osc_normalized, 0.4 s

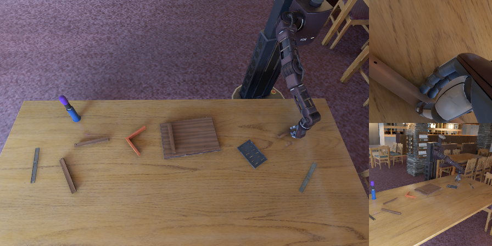R 564 -236 23, -62 -11 -77, 76 13 -63, 12, tips 12 25 104, 20 48 105, 5 51 106, -9 34 51, -18 34 46. Base. Camera 1020 -1051 1180, -50 16 -85, 28 96 2

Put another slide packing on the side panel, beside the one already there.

[0.022, -0.001, 0.002, 0.022, -0.124, 0.001, 0.61, -0.005, -0.048, 0.014, 0.003, 0.027, 0.005, 0.002, 0.029, 0.006, 0.000, 0.000, 0.000, 0.000, 0.000, 0.000, 0.000, 0.000, 0.000]
